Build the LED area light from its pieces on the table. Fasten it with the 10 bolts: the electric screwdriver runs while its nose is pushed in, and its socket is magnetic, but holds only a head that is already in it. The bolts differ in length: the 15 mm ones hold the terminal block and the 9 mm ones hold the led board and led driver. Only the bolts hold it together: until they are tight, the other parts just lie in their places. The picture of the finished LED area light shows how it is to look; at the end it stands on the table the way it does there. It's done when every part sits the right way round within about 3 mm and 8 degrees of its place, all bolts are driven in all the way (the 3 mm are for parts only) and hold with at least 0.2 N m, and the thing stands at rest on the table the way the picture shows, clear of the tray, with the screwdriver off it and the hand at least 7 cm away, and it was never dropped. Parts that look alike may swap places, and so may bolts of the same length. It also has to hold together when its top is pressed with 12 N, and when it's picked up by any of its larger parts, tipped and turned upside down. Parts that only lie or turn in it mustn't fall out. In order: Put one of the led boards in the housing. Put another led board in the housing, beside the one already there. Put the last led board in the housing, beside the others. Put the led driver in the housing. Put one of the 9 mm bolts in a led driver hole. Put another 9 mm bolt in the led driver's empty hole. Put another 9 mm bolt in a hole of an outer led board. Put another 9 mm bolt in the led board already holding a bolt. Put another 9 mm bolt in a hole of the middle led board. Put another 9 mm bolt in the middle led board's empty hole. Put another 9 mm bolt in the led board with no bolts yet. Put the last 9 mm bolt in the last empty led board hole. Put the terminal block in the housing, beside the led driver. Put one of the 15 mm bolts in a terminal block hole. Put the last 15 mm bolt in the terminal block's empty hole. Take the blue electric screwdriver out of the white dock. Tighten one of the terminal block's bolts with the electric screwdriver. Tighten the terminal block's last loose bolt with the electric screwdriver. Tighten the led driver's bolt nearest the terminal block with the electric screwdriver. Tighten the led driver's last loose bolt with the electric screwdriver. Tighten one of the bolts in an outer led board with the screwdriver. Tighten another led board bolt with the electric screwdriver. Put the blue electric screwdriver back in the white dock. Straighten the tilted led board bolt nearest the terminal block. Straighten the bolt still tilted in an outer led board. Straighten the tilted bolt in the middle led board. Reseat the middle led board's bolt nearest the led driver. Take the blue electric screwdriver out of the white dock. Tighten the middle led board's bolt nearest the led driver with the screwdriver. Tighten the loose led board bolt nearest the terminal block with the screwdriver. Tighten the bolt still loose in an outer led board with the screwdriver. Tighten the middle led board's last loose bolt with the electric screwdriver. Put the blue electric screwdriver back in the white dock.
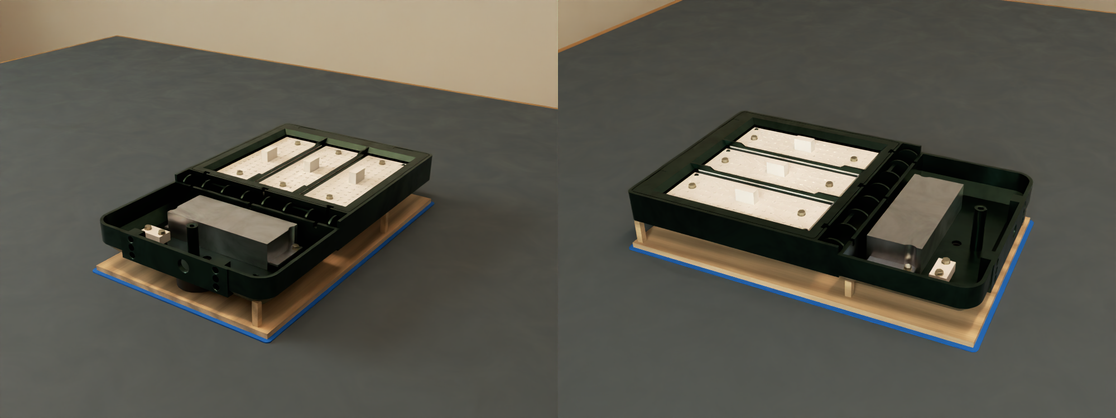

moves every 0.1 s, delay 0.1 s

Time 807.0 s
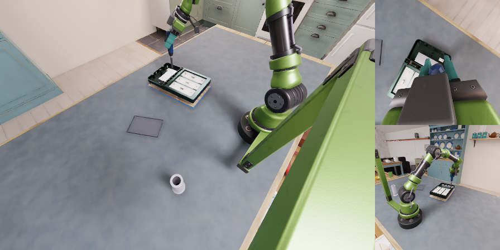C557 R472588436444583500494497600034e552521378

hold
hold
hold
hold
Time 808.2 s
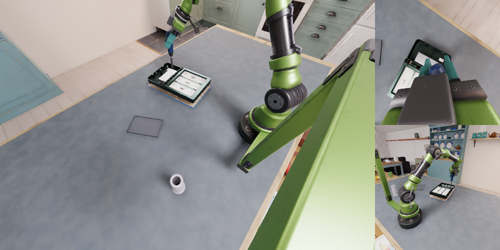C557 R472589436444583500494497600034e552521378

hold
hold
hold
hold
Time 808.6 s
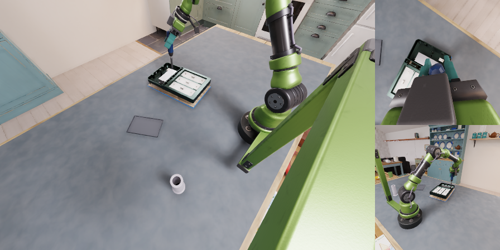C557 R472589436444583500494497600034e552521378

hold
hold
hold
hold
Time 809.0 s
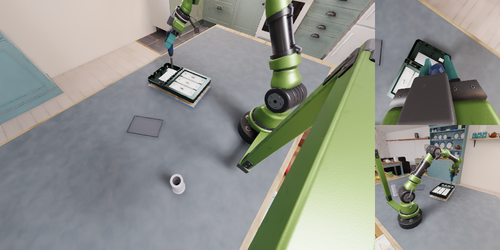C557 R472589436444583500494497600034e552521378

hold
hold
hold
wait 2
R501503500
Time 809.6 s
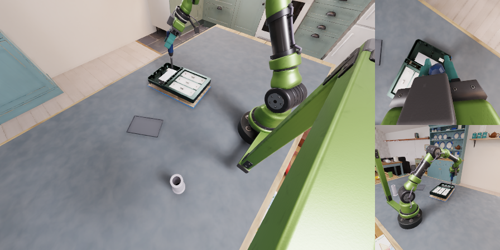C557 R472589436444583500494497600034e552521378

hold
R500503501
hold
R500502501
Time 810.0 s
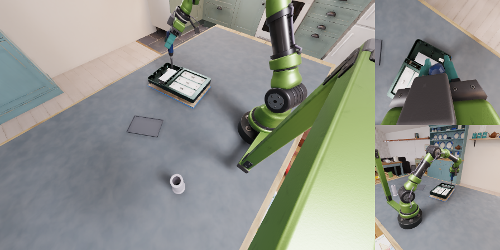C557 R472589436444583500494497600034e553521378

R500502500
hold
R500503500
hold
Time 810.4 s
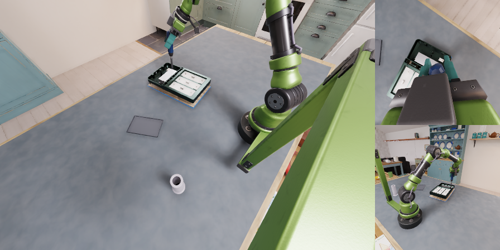C557 R472589436444583500494496600034e552521378

R500504500
hold
hold
R500504501
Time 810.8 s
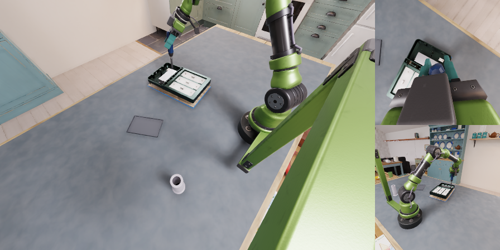C557 R472589436444583500494496600034e552521378

hold
hold
hold
hold
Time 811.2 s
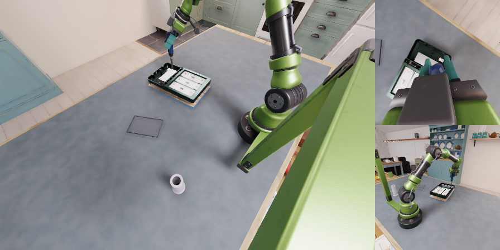C557 R472589436444583500494496600034e552522378

hold
hold
hold
hold
